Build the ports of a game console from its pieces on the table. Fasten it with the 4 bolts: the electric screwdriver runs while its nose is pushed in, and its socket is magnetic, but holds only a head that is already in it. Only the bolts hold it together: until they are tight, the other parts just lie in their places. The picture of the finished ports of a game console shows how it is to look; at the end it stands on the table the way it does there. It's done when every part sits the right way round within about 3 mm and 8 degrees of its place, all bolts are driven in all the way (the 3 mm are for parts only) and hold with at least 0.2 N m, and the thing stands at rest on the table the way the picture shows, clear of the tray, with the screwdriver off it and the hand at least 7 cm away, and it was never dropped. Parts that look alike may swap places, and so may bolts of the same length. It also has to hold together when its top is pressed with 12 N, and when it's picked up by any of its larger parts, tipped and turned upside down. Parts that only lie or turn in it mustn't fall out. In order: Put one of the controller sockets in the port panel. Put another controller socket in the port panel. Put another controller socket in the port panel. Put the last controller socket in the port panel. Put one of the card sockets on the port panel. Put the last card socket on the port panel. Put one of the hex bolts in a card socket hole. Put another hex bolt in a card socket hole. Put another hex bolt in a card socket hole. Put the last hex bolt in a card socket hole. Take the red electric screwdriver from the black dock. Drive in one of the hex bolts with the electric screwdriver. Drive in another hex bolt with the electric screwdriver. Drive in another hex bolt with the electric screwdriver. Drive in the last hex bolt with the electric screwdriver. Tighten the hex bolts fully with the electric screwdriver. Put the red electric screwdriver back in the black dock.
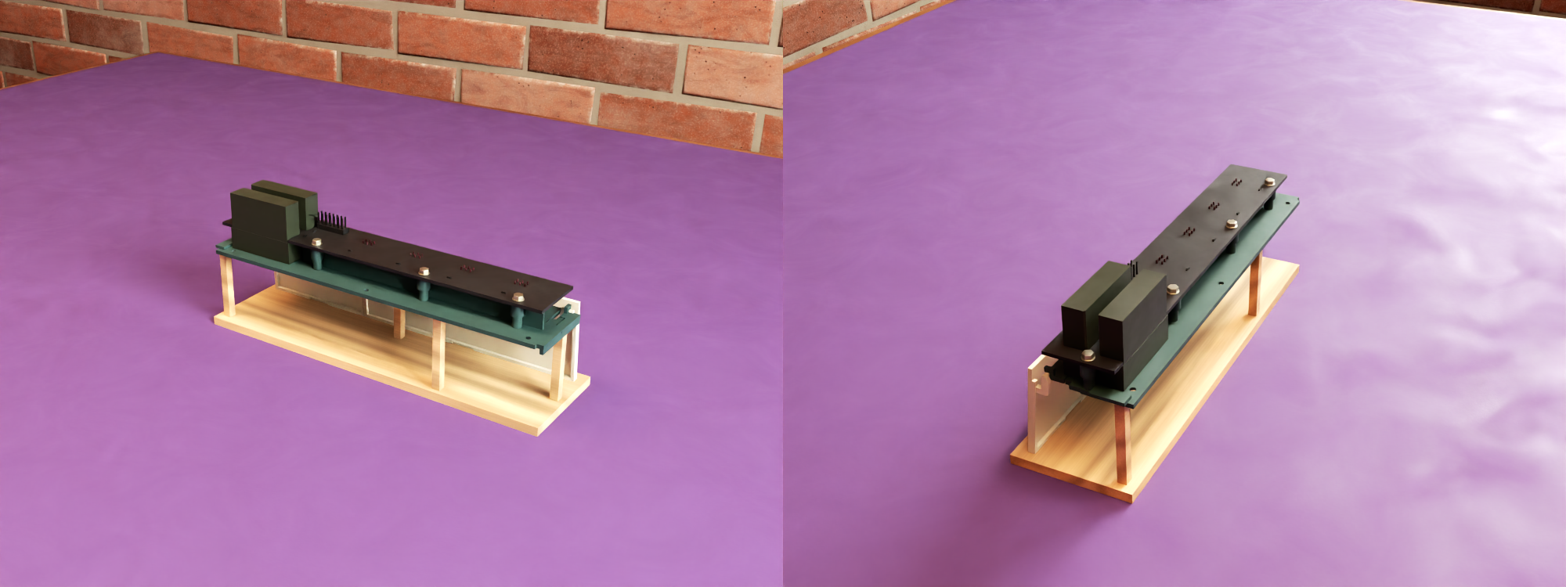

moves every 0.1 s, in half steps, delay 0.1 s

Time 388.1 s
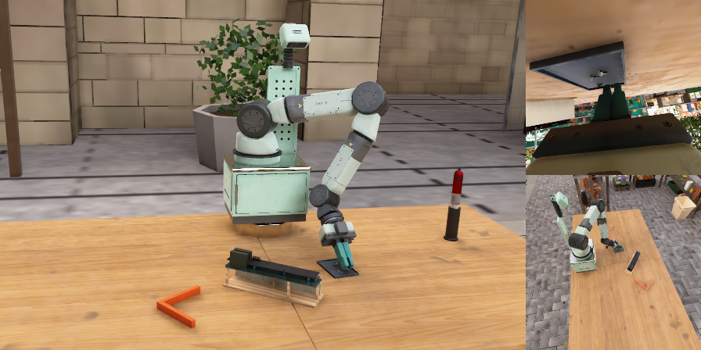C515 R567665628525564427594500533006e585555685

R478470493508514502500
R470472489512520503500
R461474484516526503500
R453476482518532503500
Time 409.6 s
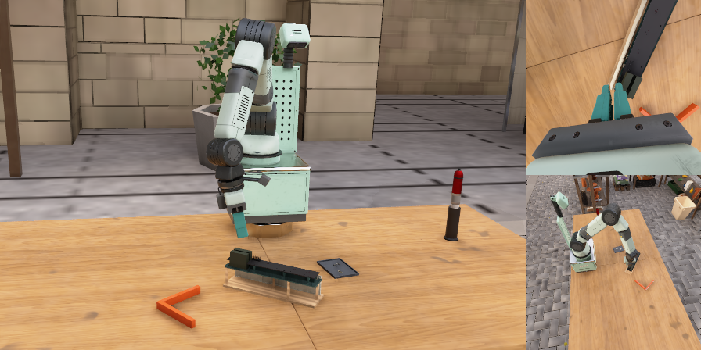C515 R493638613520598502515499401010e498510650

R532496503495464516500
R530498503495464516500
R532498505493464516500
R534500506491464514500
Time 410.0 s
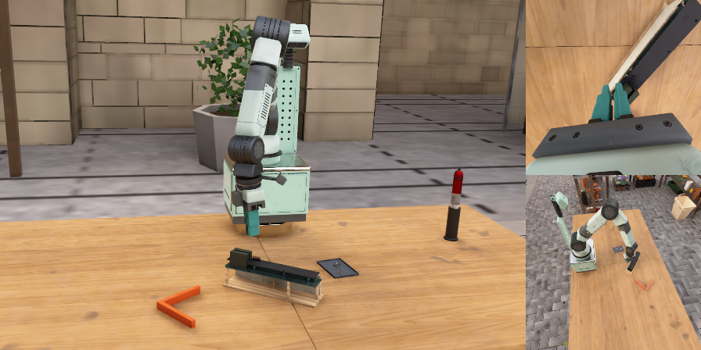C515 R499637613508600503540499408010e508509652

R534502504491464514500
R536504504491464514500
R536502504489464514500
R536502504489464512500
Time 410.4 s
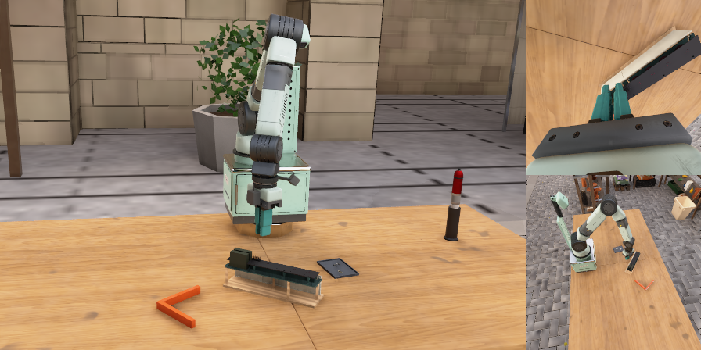C515 R507637614497600496565499424010e519507656

R534502502487464511500
R534502502488464509500
R536502502488464509500
R536502504486464509500
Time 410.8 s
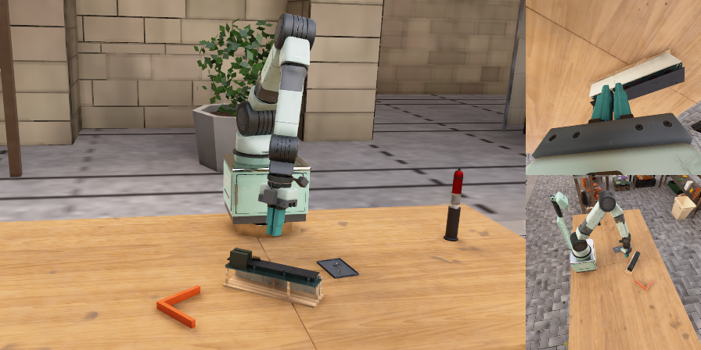C515 R514638615492599487580499441010e524507659

R536502506486464507500
R534504506486464507500
R534506504484464505500
R534508504484464505500
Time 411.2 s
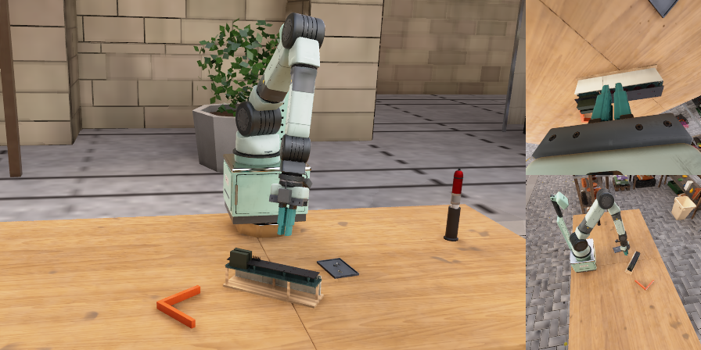C515 R521638615491596475593500463010e530506662

R536510506484464503500
R538512506484464501500
R540512508484462501500
R538510508484464501500
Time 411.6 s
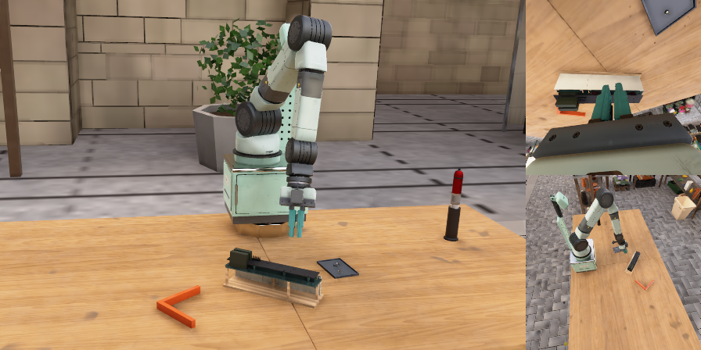C515 R529640616497592461600499492010e535508663

R540510508484464499500
R538512508484464497500
R536512510484464497500
R538512510484464495500
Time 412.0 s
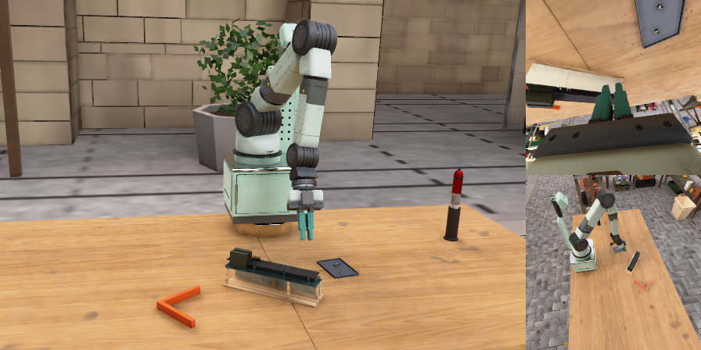C515 R536642618508588452599500515010e538511661

R542514510484464495500
R542516510484464493500
R541518514484464493500
R541520516486464491500
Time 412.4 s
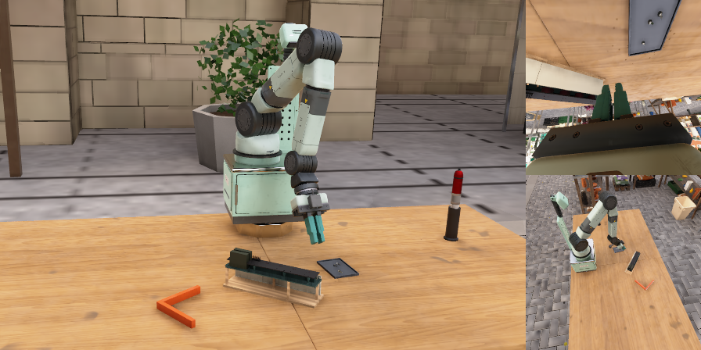C515 R546646620526580446590500543010e542519656

R541522516486464491500
R539524514486464489500
R537526516486464489500
R537528518488464489500
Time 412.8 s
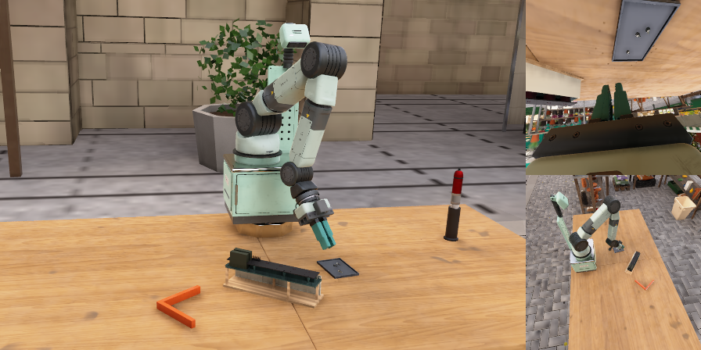C515 R553650623542574447579500562010e544526651

R535530518490466490500
R529534513492472490500
R522538511492478492500
R514540507494486494500e513560479
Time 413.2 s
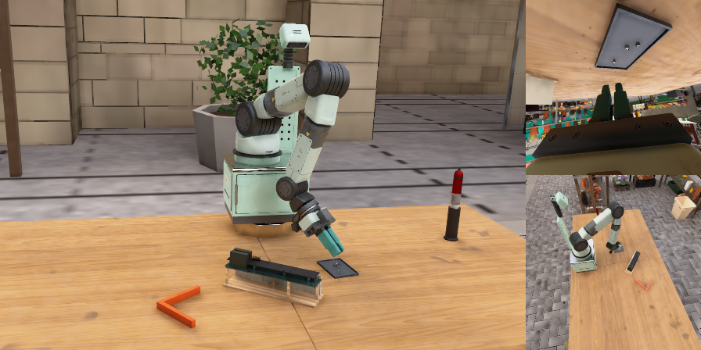C515 R560656626558567454562500578010e546538644

R508536502498492496500
R502528500
R500518500
hold
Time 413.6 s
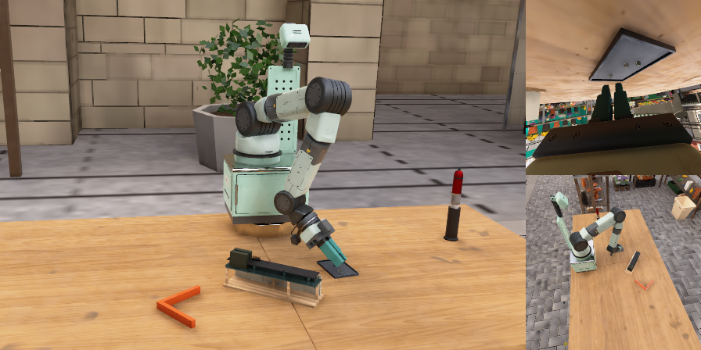C515 R562663627564564457556500583010e547548641

R500502500
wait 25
R500502500
R500506500
R500510498
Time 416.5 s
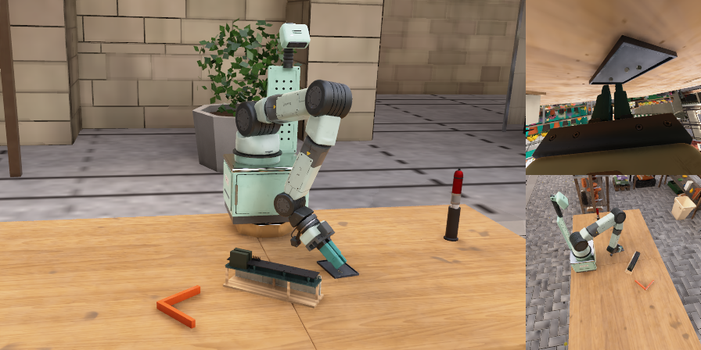C515 R562664627564564457556500583010e547549640

R500512498
R500510498
R500508500
R500506502
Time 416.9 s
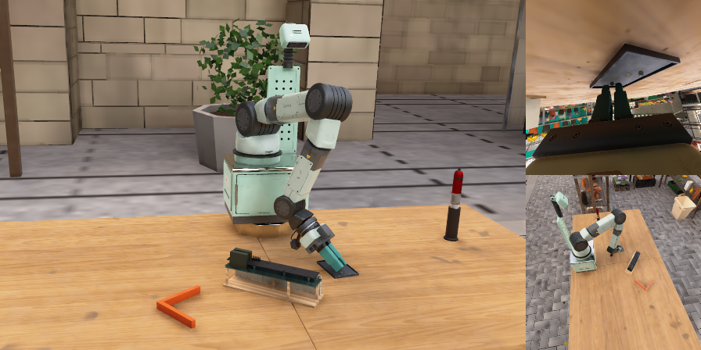C515 R562666627564564457556500583010e547551640

R500504502
hold
hold
R500502500500500500490
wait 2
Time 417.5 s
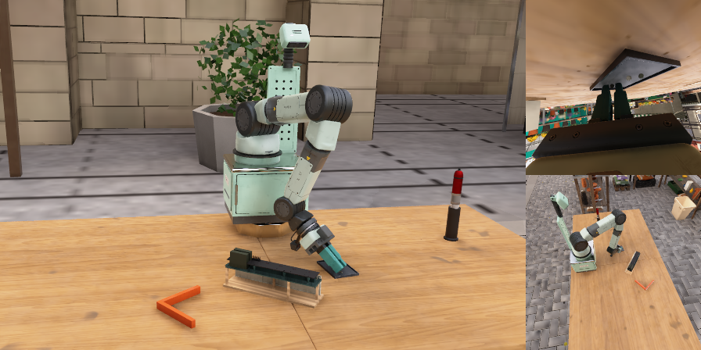C515 R562667627564564457556500583010e547552639

hold
hold
hold
hold
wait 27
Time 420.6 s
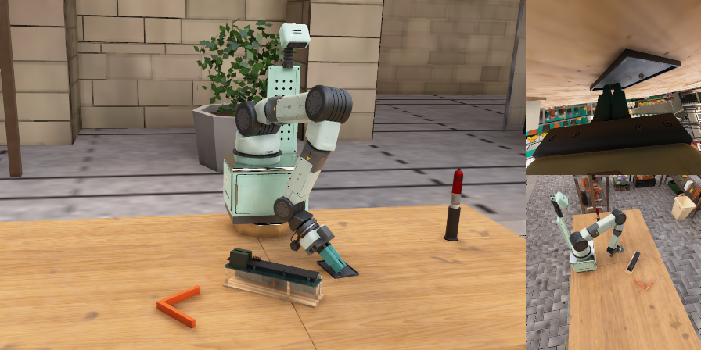C515 R562667627564564457556500583006e547552639

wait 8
R500500500
R500494500
R498484498500500502500
R494476496502502504500
R488468491504508506500
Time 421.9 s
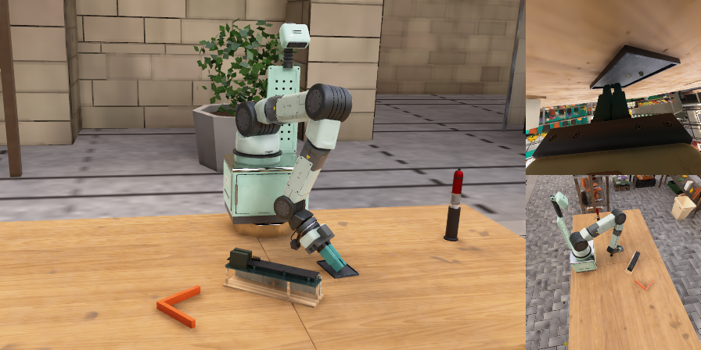C515 R562665627563564457556500583006e547549640

R477464485508514508500
R465464478511520515500
R455468472515524519500e485424529
R451470470519526519500
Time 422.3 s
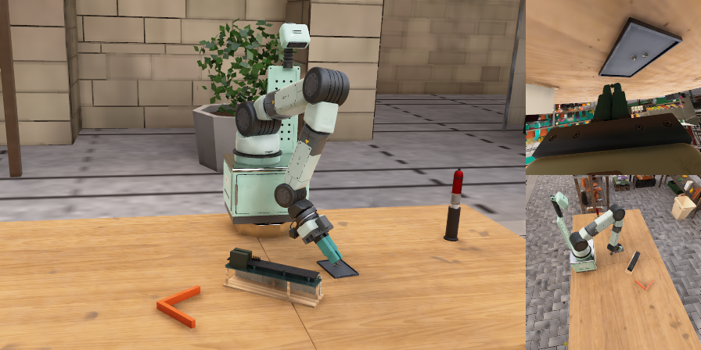C515 R558659624555570455564500577006e545539643

R449472468521528519500
R448472466521530519500
R445476467523530519500
R447480472523530517500
